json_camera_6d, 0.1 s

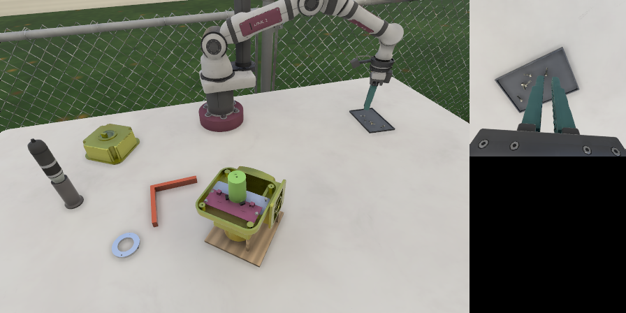R 488 -190 970, 4 75 66, 36 -63 69, 12. Camera 561, -4 -76 -65
{"arm": {"position": [0.488, -0.190, 0.970], "rotation": [-0.931, -0.216, 0.293, 0.363, -0.628, 0.689], "gripper": 0.012}}

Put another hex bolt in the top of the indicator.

{"arm": {"position": [0.489, -0.175, 0.980], "rotation": [-0.931, -0.216, 0.294, 0.363, -0.628, 0.688], "gripper": 0.012}}
